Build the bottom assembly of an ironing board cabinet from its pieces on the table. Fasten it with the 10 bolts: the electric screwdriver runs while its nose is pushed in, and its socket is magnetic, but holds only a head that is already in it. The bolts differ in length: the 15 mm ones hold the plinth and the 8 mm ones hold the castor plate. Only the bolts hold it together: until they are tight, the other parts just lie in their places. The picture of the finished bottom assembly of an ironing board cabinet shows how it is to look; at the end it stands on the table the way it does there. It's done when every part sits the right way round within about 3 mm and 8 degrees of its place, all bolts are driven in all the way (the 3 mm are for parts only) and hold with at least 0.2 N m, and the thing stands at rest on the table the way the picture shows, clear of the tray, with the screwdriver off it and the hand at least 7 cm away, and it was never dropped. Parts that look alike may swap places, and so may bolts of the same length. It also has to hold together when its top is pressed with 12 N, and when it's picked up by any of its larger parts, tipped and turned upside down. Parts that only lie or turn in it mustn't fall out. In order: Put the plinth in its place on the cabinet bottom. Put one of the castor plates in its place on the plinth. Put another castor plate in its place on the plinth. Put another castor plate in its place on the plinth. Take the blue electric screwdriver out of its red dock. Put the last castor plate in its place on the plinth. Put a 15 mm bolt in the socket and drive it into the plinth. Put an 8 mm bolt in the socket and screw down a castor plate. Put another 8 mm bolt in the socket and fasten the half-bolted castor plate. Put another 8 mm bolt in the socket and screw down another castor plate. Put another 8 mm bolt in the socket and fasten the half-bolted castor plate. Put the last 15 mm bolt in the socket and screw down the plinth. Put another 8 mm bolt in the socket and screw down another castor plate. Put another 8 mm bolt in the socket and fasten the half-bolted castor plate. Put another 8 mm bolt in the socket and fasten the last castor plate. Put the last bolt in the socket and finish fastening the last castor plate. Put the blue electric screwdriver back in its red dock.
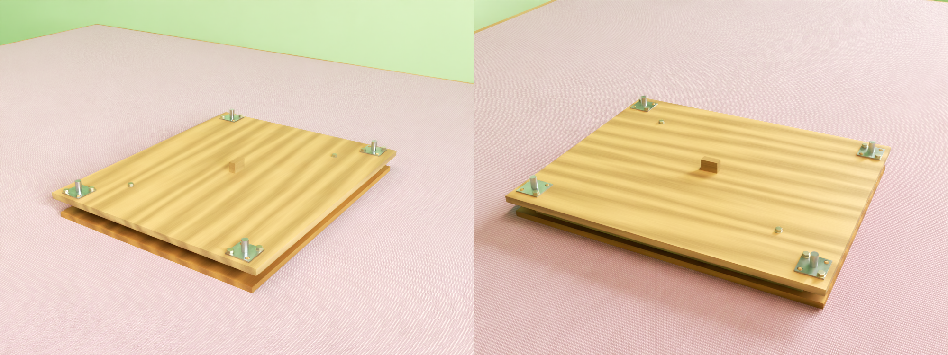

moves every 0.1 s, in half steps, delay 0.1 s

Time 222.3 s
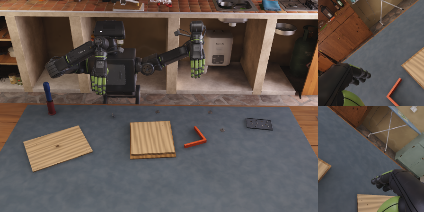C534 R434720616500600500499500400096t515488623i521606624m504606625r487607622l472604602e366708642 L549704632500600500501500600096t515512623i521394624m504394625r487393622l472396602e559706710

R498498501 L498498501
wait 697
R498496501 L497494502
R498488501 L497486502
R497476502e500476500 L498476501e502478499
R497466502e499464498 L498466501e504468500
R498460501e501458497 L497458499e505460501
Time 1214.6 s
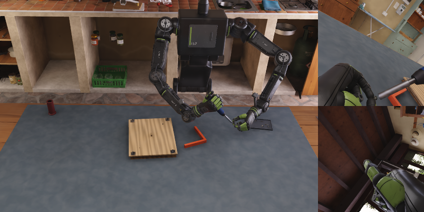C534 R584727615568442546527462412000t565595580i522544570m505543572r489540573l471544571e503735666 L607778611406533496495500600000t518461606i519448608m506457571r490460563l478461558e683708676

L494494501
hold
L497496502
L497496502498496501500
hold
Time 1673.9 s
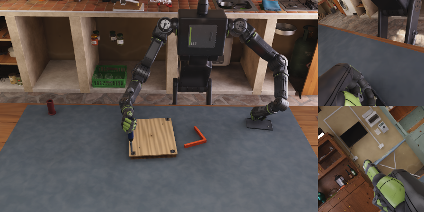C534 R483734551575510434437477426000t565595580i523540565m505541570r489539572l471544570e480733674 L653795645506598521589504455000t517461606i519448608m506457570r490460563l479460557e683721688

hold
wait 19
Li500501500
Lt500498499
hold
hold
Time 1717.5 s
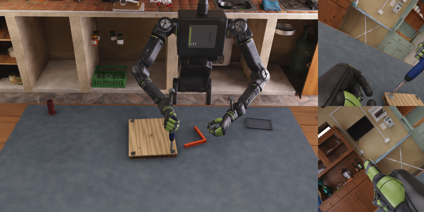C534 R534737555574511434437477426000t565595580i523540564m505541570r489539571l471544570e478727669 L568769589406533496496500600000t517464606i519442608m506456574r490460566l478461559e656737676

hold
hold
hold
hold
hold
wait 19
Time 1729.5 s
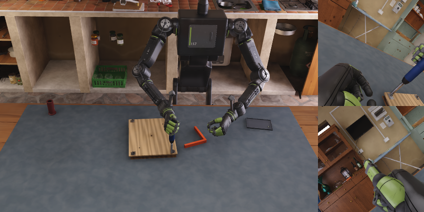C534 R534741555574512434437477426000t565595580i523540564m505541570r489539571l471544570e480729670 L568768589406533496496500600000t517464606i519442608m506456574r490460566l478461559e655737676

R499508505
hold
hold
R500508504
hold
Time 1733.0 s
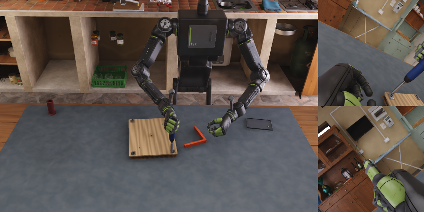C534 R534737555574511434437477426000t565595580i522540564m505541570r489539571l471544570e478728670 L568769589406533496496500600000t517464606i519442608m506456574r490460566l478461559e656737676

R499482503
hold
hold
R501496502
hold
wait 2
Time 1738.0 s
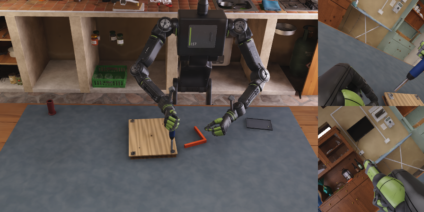C534 R534734555574511434437477426000t565595580i522540564m505541570r489539571l471544570e477727670 L568769589406533496496500600000t514460622i517451622m507456570r490460562l479460556e656737676

Lt503487495i502511494m500500497r500500497l500500498
Lt501504502i499491503m500501504r500500502l500500503
Lm500501506r500500504
Ll500500503
Lt500502501i499497501r500500502l500500502
Lr500500502
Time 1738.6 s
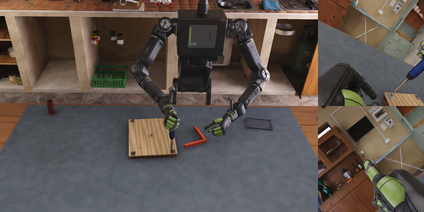C534 R534734555574511434437477426000t565595580i522540564m505541570r489539571l471544570e477727670 L568769589406533496496500600000t515464624i516442626m507457574r490460565l478460559e656737676

Lt500497500i500503500l500501501
L508498505499500498500t500495500i501505500
L516498507499502494500i501506500
L531500512500504488500t500496500i501505499
L545500517500506484500t500499500i500503499
L561504524499510479500t500496498i500506498m500500498r500500499l501499499
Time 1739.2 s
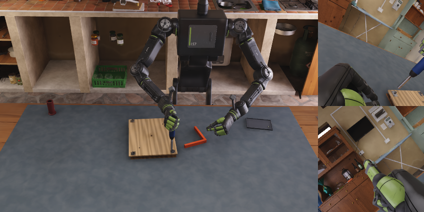C534 R534734555574511434437477426000t565595580i522540564m505541570r489539571l471544570e477727670 L575770591408540498498500600000t515460625i517448626m507457574r490460566l478461560e663732676

L574504530500512474500i501505498m500500497r500500497l501500497
L581506533498514471500t500496499m500500497l501500497e564442505
L584506533497514469500m500500497r500500497
L585508535497514469500r500499498l500499498
L585508535497516469500m500499498r500499498
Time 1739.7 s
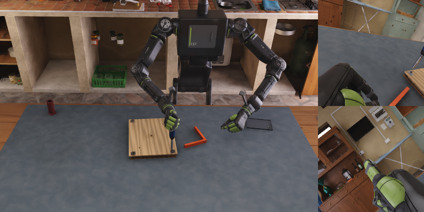C534 R534734555574511434437477426000t565595580i522540564m505541570r489539571l471544570e477727670 L597773599423563507510501599000t515460624i517448625m507457570r490460562l479461556e679718678

L582508534497516469500
L579508534495514468500
L580510535495514468500
L580510535493514469500
L580510535493514469500
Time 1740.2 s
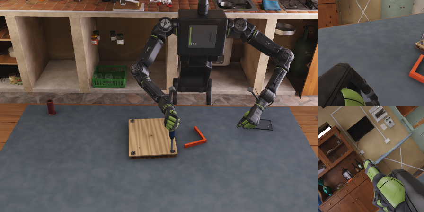C534 R534734555574511434437477426000t565595580i522540564m505541570r489539571l471544570e477727670 L621777608446583512524501597000t515460624i517448625m507456569r490459561l479460555e689709686

L580510538493514469500
L581510537491516470500
L580510535491516470500
L580512535489514471500e520468530
L580514538489514471500
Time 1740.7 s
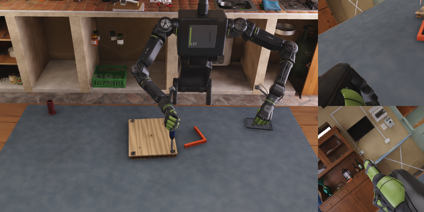C534 R534734555574511434437477426000t565595580i522540564m505541570r489539571l471544570e477727670 L644781618473596510537501593000t515460624i517448625m507456569r490459561l479460555e696701696

L579514536488512472500
L576514536489512474500
L566516532490512476500
L553518526490510480500
L536518520493508485500
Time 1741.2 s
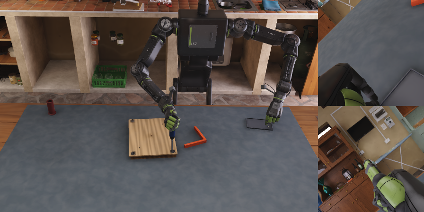C534 R534734555574511434437477426000t565595580i522540564m505541570r489539571l471544570e477727670 L663786625494600502546501589000t515460624i517448625m507456569r490459561l479460555e700696703

L523514514496504490500
L511510507
L502506503
L497506502
L497504502
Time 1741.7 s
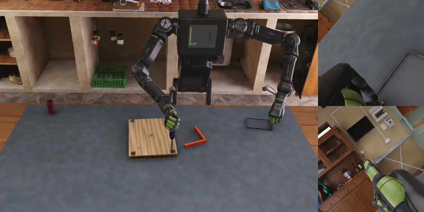C534 R534734555574511434437477426000t565595580i522540564m505541570r489539571l471544570e477727670 L668790627500600500549500587000t515460624i517448625m507456569r490459561l479460555e700696705

L499504503
L499506503
L497508502
L497508502500504500500
L495504503500514500500
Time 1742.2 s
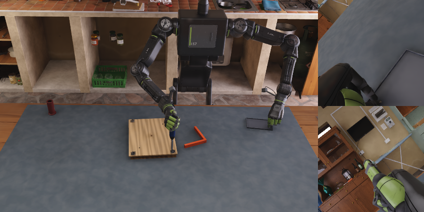C534 R534734555574511434437477426000t565595580i522540564m505541570r489539571l471544570e477727670 L667792627500600500550500587000t515460624i517448625m507456569r490459561l479460555e699697704

L491500505500524500500
L493498507500534500500i500504499
L493496507500540500500
L493498507498542501500
L494498506497540499500
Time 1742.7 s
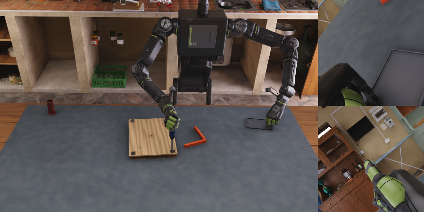C534 R534734555574511434437477426000t565595580i522540564m505541570r489539571l471544570e477727670 L666792628499600500574500567000t515459624i517449625m507456569r490459561l479460555e698701703

L494498506499534498500
L494498509500526500500
L493496511500516500500
L494498513
L495496510
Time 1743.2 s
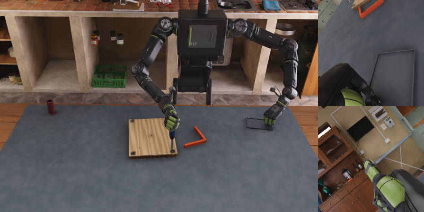C534 R534734555574511434437477426000t565595580i522540564m505541570r489539571l471544570e477727670 L665792630500600500586500551000t515459624i517449625m507456569r490459561l479460555e698703702

L494494509
L494486506
L499476503
L500460500
L499446503
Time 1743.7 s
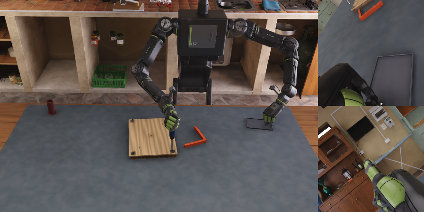C534 R534734555574511434437477426000t565595580i522540564m505541570r489539571l471544570e477727670 L664788631500600500586500551000t515459624i517449625m507456569r490459561l479460555e699700703

L498448504
L498458504
L498474504
hold
L498496501
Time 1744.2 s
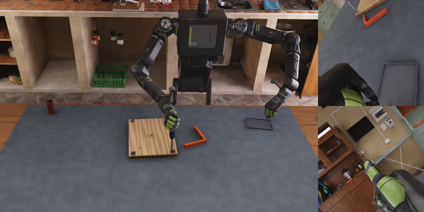C534 R534734555574511434437477426000t565595580i522540564m505541570r489539571l471544570e477727670 L664779632500600500586500551000t515459624i517449625m507456569r490459561l479460555e700695706

hold
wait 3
Lt501500500i500499501
Lt500513503i498482504m500500501
Lt499530503i497464503m500501503r500500502l500500501
Lt501538501i499453498m500501505l500500502
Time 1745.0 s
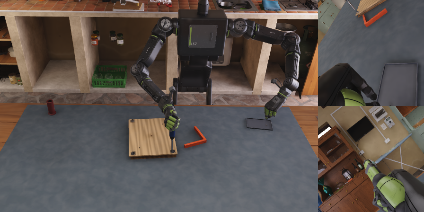C534 R534734555574511434437477426000t565595580i522540564m505541570r489539571l471544570e477727670 L664779631500600500586500551005t515467626i515438628m507456569r490459561l479460555e700695706

Lt501536497i500467496m500500502r500499503
Lt501525496m500500502r500500502l500500502
Lt500514496i501491497r500500502
Lt500506498l500500501
Li500493498r500501501
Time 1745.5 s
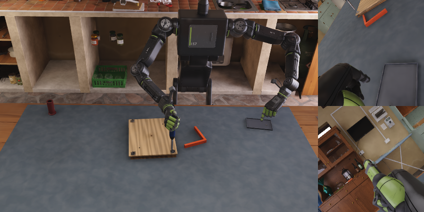C534 R534734555574511434437477426000t565595580i522540564m505541570r489539571l471544570e477727670 L664779631500600500586500551068t515511623i516400625m507457574r490459565l478460558e700695706

Ll500501501
Lt500498501i500501500
Lt500485501i500512501l501501501
Lt500484499i500513501
Lt500488497i500512494
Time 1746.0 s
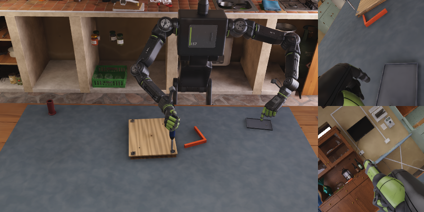C534 R534734555574511434437477426000t565595580i522540564m505541570r489539571l471544570e477727670 L664779631500600500586500551052t515499624i515407625m507457574r490460566l479461560e700695706

Lt500492493i500512486
Lt501489486i501511484
Lt501489486i501510489
Lt501489490i501510495
Lt501490496i501509499
